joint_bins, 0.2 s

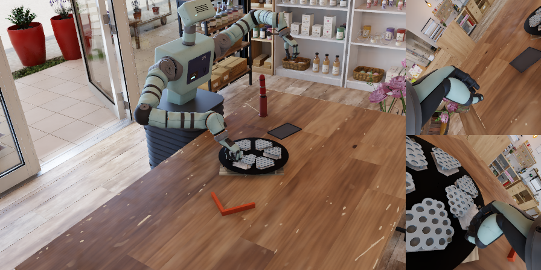R joints 43 73 -43 108 65 -69 71, 539 -329 39, -3 -1 -100, 100 -3 -3, 0, tips 15 31 90, 16 45 92, 6 37 56. L joints 58 105 -28 121 115 -76 55, 469 332 296, 0 0 -100, -98 18 0, 10, tips 13 -27 105, 18 -51 105, 3 -50 105. Torso joints 187. Base. Camera 1396 -1573 1007, -55 68 -48, 80 60 -7

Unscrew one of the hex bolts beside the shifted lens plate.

128 134 127 119 151 161 60 0 128 128 128 128 128 128 128 128 128 128 128 128 128 128 128 128 32 128 128 128 128 128 128 128 128 128 128 128 128 128
